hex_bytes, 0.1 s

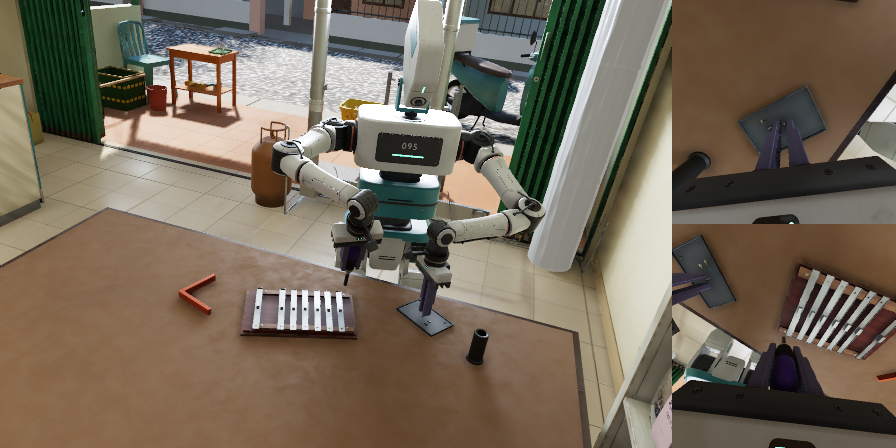R 111 780 1254, -3 92 39, -97 6 -22, 31. L 348 914 1251, 0 100 0, -30 0 95, 11. Base. Camera 1703, 4 46 89, 100 -9 0

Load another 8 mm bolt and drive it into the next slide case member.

800800800800800800D668117F77FF8018009C1D54800800800
